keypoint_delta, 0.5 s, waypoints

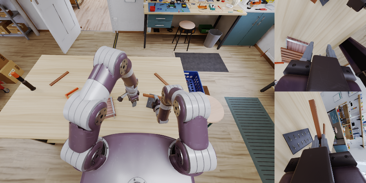R 147 816 481, -9 36 93, 27 -89 37, 11. L -35 728 392, -1 100 -2, 47 -1 -88, 45. Base. Camera 1717, 0 83 55, 100 0 0

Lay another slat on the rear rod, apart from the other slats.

R432515451443430510428444492 L500500500500500500500500500 B500500500
